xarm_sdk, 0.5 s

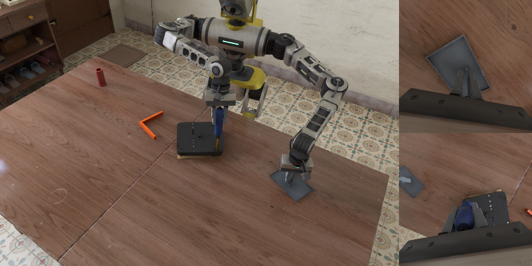R 478 95 971, 23 11 -97, 44 -90 0, 30. L 494 412 788, 0 0 -100, 28 -96 0, 11. Base. Camera 1298 362 1748, -66 -28 -70, -40 92 1
right.set_servo_cartesian([477.9, 94.6, 970.7, 180.0, -14.6, 26.4])
right.set_gripper_position(233)
left.set_servo_cartesian([493.7, 411.7, 787.6, 179.9, 0.0, 16.1])
left.set_gripper_position(88)
base.move(0.0, 0.0, 0.0)

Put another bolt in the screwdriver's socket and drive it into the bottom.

right.set_servo_cartesian([478.0, 94.5, 967.5, 180.0, -14.4, 26.4])
right.set_gripper_position(1)
left.set_servo_cartesian([497.8, 414.2, 791.5, 179.8, 0.0, -26.9])
base.move(-0.2, 0.0, 0.0)
